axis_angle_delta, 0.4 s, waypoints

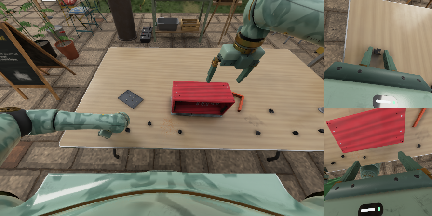R 465 -242 293, 0 0 -100, 0 -100 0, 110. L 369 326 23, 14 69 -71, 98 -20 0, 32. Base. Head 0 57. Camera 142 0 584, 54 0 -84, 0 -100 0

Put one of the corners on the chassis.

right position: 0.0 0.0 0.0
left position: 0.0 0.4 -0.8
